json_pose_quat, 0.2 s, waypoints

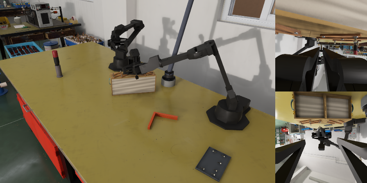R 197 -277 222, 35 88 -32, -93 37 -2, 66. L 278 -94 164, -27 -88 -39, 96 -28 -2, 6. Camera 1002 781 664, -58 -64 -50, -74 67 1
{"right": {"position": [0.197, -0.277, 0.222], "rotation": [0.485, -0.463, 0.669, 0.320], "gripper": 0.066}, "left": {"position": [0.278, -0.094, 0.164], "rotation": [0.325, 0.665, 0.503, -0.448], "gripper": 0.006}}

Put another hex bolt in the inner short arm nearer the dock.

{"left": {"position": [0.279, -0.095, 0.161], "rotation": [0.326, 0.665, 0.501, -0.448], "gripper": 0.000}}
